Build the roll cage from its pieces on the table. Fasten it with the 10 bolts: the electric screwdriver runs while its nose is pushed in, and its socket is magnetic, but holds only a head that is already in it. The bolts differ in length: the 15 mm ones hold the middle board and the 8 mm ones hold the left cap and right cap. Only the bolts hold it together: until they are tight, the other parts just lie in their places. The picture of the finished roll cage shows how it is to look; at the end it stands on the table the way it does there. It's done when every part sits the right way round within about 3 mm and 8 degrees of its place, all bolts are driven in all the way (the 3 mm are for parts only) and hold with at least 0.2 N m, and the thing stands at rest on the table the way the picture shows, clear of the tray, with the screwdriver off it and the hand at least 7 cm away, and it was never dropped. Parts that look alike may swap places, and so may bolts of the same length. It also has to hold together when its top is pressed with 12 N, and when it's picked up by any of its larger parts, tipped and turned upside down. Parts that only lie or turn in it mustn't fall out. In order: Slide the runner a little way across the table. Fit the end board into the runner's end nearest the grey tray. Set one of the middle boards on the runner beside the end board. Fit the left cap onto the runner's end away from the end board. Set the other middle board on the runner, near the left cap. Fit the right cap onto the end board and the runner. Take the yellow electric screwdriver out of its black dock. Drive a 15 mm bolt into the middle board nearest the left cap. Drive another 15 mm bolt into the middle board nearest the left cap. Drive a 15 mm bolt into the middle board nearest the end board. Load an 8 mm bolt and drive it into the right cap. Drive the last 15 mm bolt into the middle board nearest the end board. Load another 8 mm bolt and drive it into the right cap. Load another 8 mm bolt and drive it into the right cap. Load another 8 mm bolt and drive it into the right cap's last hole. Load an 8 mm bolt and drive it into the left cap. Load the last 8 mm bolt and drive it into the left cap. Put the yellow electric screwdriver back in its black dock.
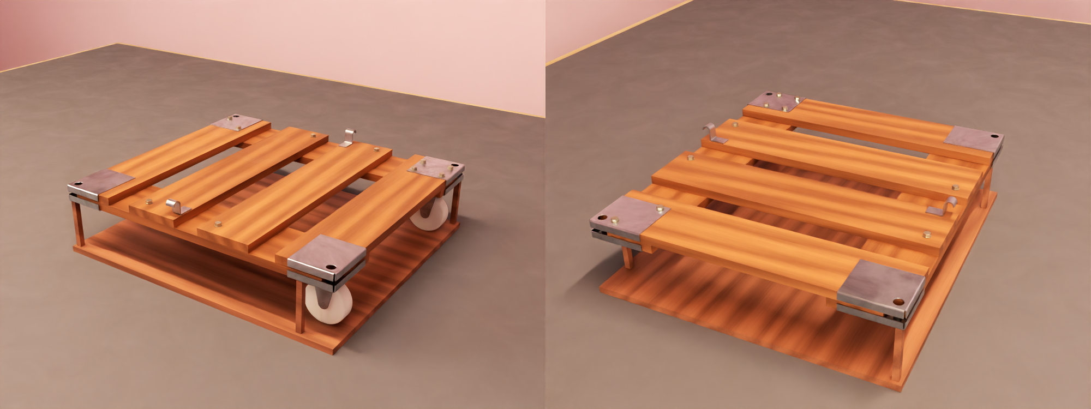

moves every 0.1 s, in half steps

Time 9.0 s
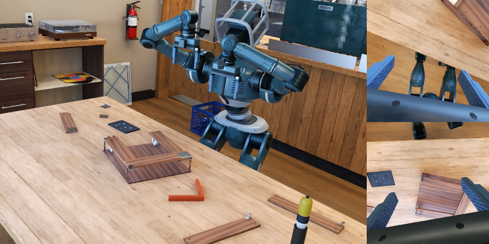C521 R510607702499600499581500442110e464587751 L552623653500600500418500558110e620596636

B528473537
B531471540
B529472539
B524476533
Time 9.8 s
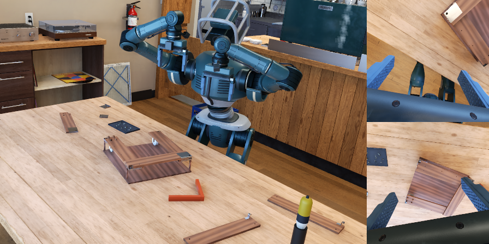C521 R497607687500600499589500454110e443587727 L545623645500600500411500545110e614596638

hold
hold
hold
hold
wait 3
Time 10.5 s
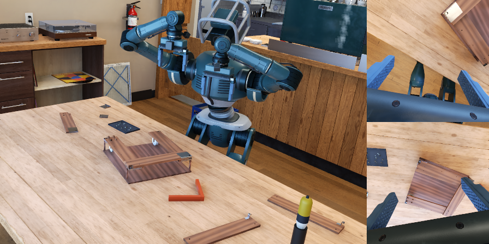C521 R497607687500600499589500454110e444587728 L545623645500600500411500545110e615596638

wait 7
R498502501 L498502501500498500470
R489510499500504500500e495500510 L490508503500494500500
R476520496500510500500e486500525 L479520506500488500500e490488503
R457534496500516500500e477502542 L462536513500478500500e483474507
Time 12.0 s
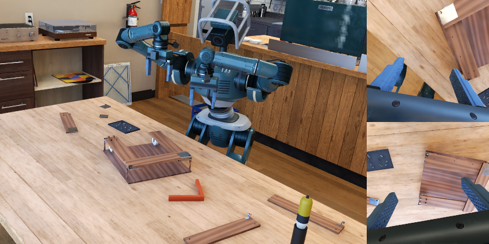C521 R482619686500600499578500438110e437588743 L532636649501600500402501520080e603592639

R426560496500528500500 L426570524501458502500
R424564495500530500500 L428570525501458502500
R425562493498530501500e480534533 L427570527499458502500
R431558493499528502500 L423574529498456501500e420534511
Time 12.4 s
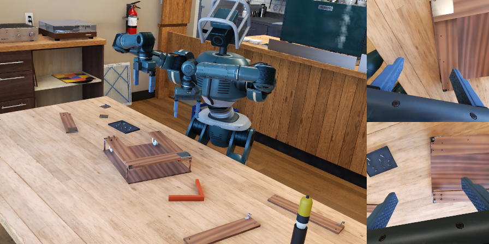C521 R465633685500600499561500421110e432596750 L514653656500600500401500485080e587596640

R442548494501522502500 L422572527500456500500
R457534496500516500500 L431564522501460502500
R474522497500510500500 L443552519499468502500
R490508501 L461536515501478502500
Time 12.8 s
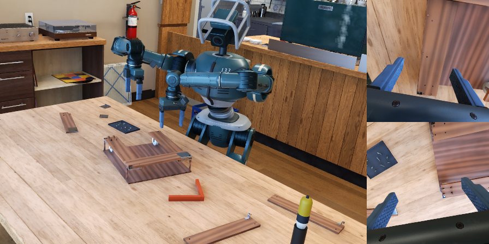C521 R455641684500600500551500414110e430600753 L500667661501600500409500458080e572603643

R498502501 L476522509501486502500
L488510503
L496502501
hold
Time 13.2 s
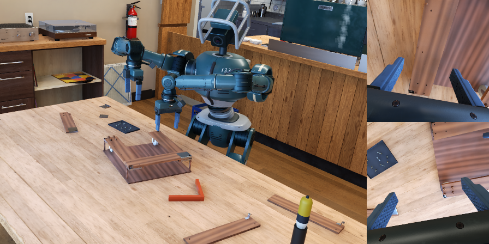C521 R455641684499600500550500414110e430600753 L496670662500600500412500452080e569605645

hold
hold
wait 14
L500506500
L499516498
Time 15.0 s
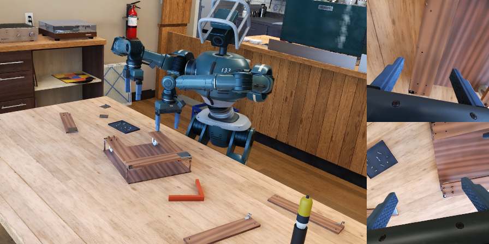C521 R455641684499600500550500414110e430600753 L496670662500600500412500452080e569605644

L500532500
L500544500
L500550500499498498500
L499552496
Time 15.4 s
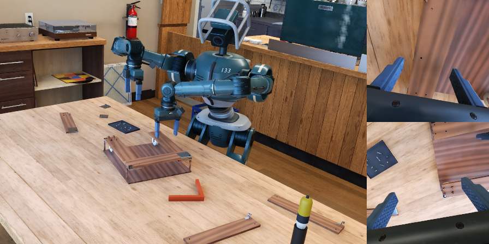C521 R455641684499600500550500414110e430600753 L496679662501600500413501452080e568609644

L499544496
L499532498
L500520500
L500514500
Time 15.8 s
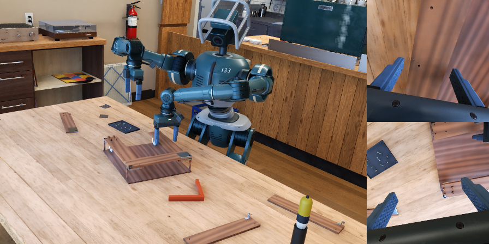C521 R455641684499600500550500414110e430600753 L496686661501600500413500451080e567613644

L499508502
hold
hold
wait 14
L500500500500500500460
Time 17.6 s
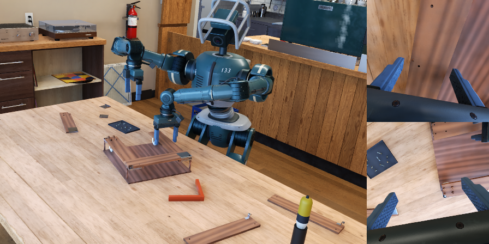C521 R455641684499600500550500414110e430600753 L496686662500600500413500451080e567614644

L500500500500500500460
L500500500500500500460
L500500500500500500460
L500500500500500500460
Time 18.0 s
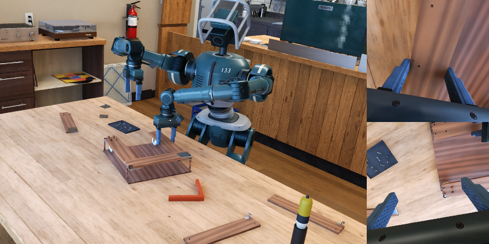C521 R455641684499600500550500414110e430600753 L496686662501600500413500451060e567614644

L500500500500500500490
L500500500500500500490
L502500501500500500490
L506500505
L512500511
L520500517
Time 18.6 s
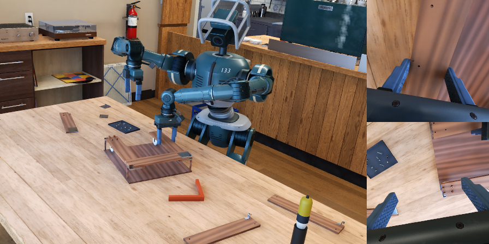C521 R455641684499600500550500414110e430600753 L497686662500600500413500451060e567614644

L526500524
L529502527
L529502527
L526502524
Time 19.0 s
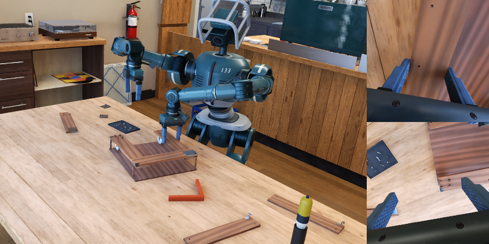C521 R455641684499600500550500414110e430600753 L503686668500600499413500451060e570612642

L520502519502500499500
L514502513
L509502508
hold
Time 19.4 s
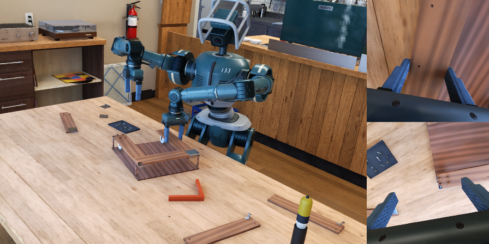C521 R455641684499600500550500414110e430600753 L505686669500600500413499451060e572612642

L506502505
hold
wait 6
L503502503502500499520
hold
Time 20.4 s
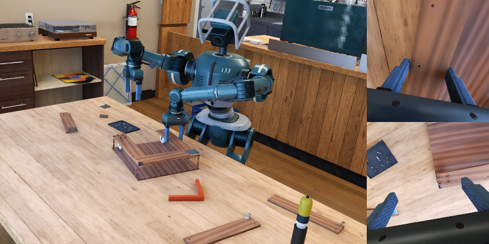C521 R455641684499600500550500414110e430600753 L505687670500600500412500452066e572612642

hold
hold
hold
L500494500e497488503
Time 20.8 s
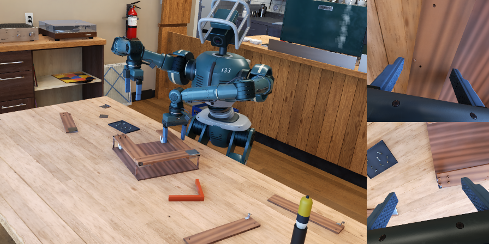C521 R455641684499600500550500414110e430600753 L505687670500600500413500452080e572612641

L500488500
L500474500
L500462500
L499450498
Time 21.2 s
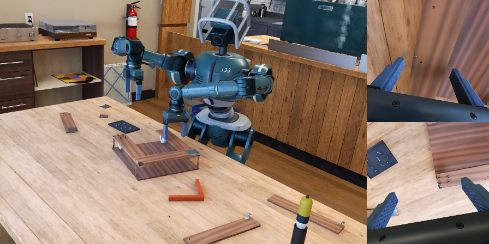C521 R455641684499600500550500414110e430600753 L505682670500600500413500452080e572608642

R500500500 L499444498
L499444498
L500450500
L500462500
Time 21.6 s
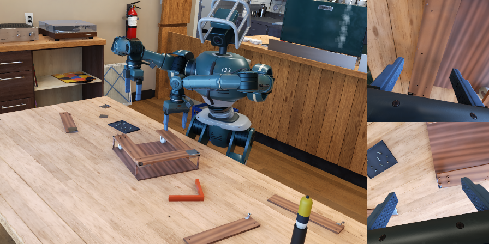C521 R455641684499600500550500414110e430600753 L505670670500600500413500452080e574603642

L500476500
L500486500
hold
hold
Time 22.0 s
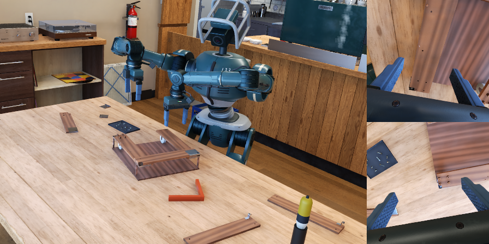C521 R455641684499600500550500414110e430600753 L505667670500600500413500451080e575601643

hold
hold
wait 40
R500500500500502500470
R493502504500504500500
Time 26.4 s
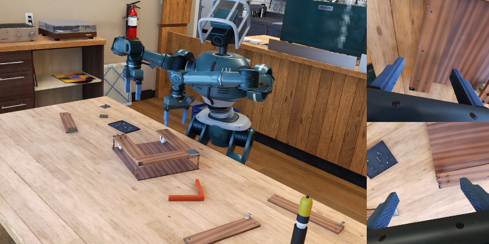C521 R455641684499600500550500413102e430600753 L505667670500600500413500451080e575601643

R484508509500508500500
R466516520500516500500
R449524533500526500500
R434530546500534500500
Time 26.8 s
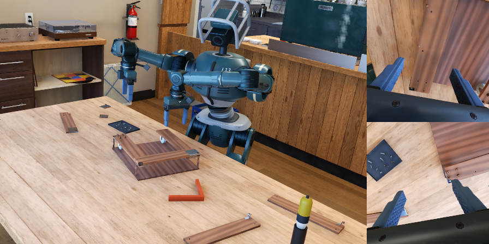C521 R446645689499600500537500407080e428603759 L505667670500600500413500452080e575601643

R425536551500540500500
R420536554500542500500
R417536557500542500500
R417534557500542500500
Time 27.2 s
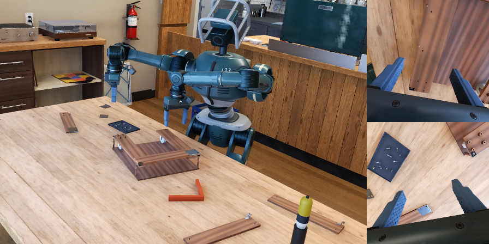C521 R429653701500600500507500400080e427611773 L505667670500600500413500452080e575601643

R422534554501540502500
R422534554501542502500
R422536554500542500500
R420538554500542500500
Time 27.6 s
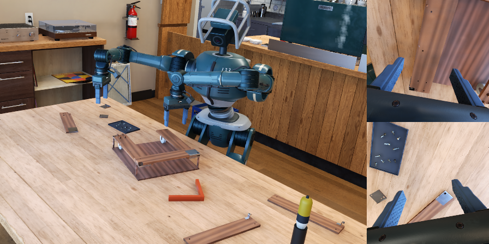C521 R413660713500600500476500403080e429617784 L505667670500600500413500451080e575601643

R419538557501542502500
R420534556501540502500
R421534558500540500500
R421534558500542500500
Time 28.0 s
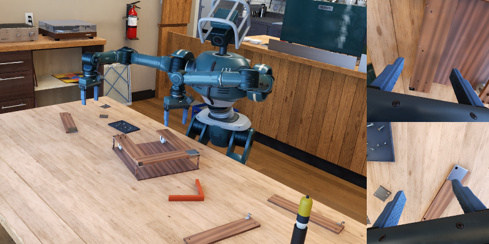C521 R396668725500600500449500414080e431620790 L505667670500600500413500451080e575601643

R421536558501542502500
R422536556501542502500
R422536554500542500500
R420536556500542500500
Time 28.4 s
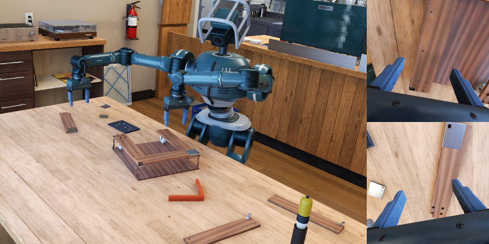C521 R379676737500600500425500434080e431621791 L505667670500600500413500451080e575601643

R420536556501540502500
R424532553501538502500e490492474
R432526547501534502500
R448518536501528502500
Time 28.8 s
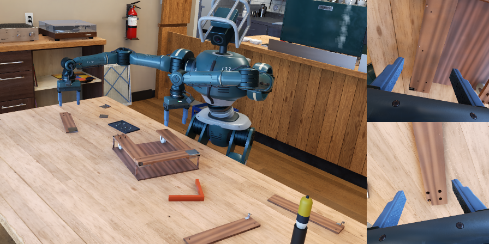C521 R364682748500600501410500456080e429620785 L505667670500600500413500451080e574600643

R465514523501518502500
R482506509
R492502502
hold
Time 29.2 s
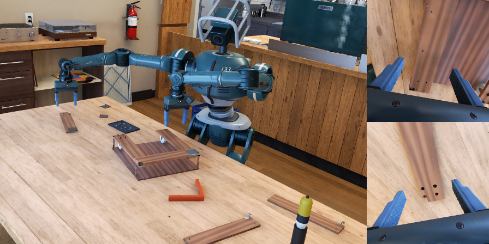C521 R361683750500600501408500461080e428621782 L505667670500600500413500452080e574601643

R499500498500502500500
hold
hold
hold
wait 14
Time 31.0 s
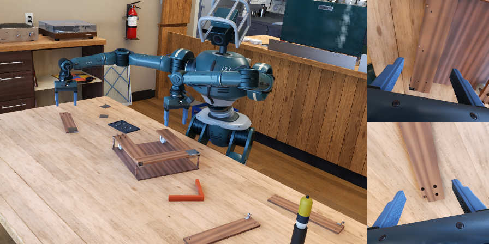C521 R361683750500600501407500462080e428621782 L505667670500600500413500451080e574601643

R500506500
R500514500
R499528498
R499544498
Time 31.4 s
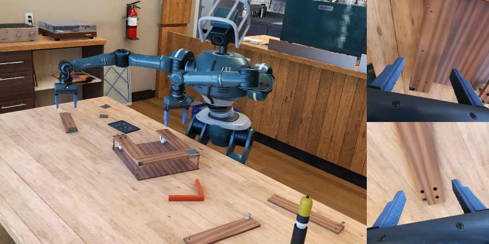C521 R361686750500600501407500462080e428621781 L505667670500600500413500452080e574601643

R499552498
R499554498500498500500
R501548496
R501538498
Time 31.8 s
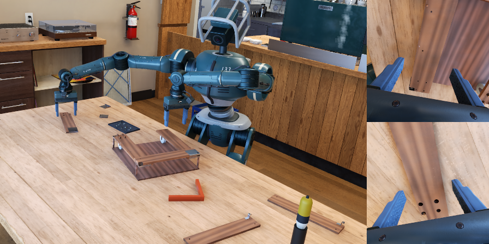C521 R361697749500600501408500461080e427624778 L505667670500600500413500452080e574601643

R500524500
R500514500
R500506500
hold
